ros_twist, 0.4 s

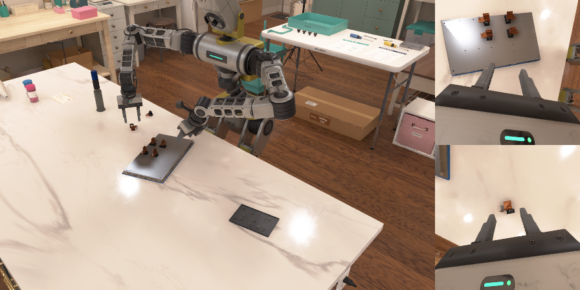R 359 -320 815, 0 0 -100, 84 -54 0, 52. L 376 63 882, 0 -55 -84, -100 0 0, 53. Base. Camera 1246 1035 1683, -62 -56 -54, -67 74 0

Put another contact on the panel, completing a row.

right_twist: {linear: {x: -0.006, y: -0.002, z: -0.089}, angular: {x: 0.00, y: 0.00, z: 0.01}}
right_gripper: {position: 0.041}
left_twist: {linear: {x: 0.000, y: 0.000, z: 0.000}, angular: {x: 0.00, y: 0.00, z: 0.00}}
left_gripper: {position: 0.053}
cmd_vel: {linear: {x: 0.000, y: 0.000}, angular: {z: 0.000}}
